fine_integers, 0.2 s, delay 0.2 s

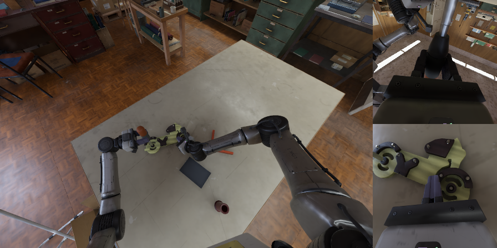R 493 -51 31, 70 39 -60, 48 -88 0, 0. L 510 113 161, 0 -100 3, 100 0 0, 35. Base. Head -16 62. Camera 223 -18 738, 45 -13 -88, -27 -96 0
49340,-5105,3131,-25388,-6521,-12785,0,51015,11291,16069,11868,11920,-12198,3482,0,0,0,-2752,10823

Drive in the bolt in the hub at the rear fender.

48977,-5300,2049,-25559,-6544,-12570,28,50802,11373,15625,11888,11957,-12185,0,17,5,-4,-2756,10823
